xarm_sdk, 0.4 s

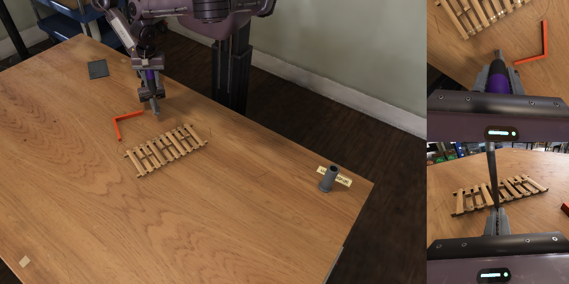R 362 -46 60, 55 79 -27, 82 -57 0, 2. L 370 -35 221, 0 0 -100, 63 -78 0, 31. Base. Camera 994 727 964, -53 -40 -75, -61 79 1
right.set_servo_cartesian([362.1, -45.8, 59.9, -179.2, -74.1, 54.6])
right.set_gripper_position(13)
left.set_servo_cartesian([370.1, -34.7, 220.6, 179.9, -0.1, 39.1])
left.set_gripper_position(240)
base.move(0.0, 0.0, 0.0)

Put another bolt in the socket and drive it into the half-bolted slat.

right.set_servo_cartesian([362.4, -45.8, 59.3, -180.6, -74.0, 56.0])
right.set_gripper_position(67)
left.set_servo_cartesian([369.8, -34.2, 221.9, 180.4, -0.2, 39.1])
left.set_gripper_position(0)
